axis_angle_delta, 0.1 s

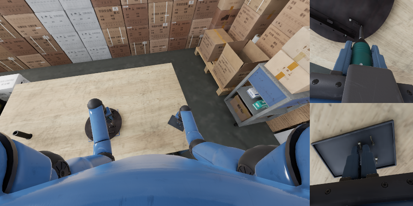R 461 -221 22, -1 1 -100, -60 -80 0, 8. L 433 334 178, 0 0 -100, 50 -87 0, 36. Base. Camera 97 -1 993, 50 -1 -87, -2 -100 0

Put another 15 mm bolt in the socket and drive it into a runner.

right position: 0.0 -0.1 0.0; gripper: 0.9
left position: 0.0 0.0 0.0; rotation: -0.52 0.85 -0.10 0.2; gripper: 2.7
base: 0.0 0.0 0.0
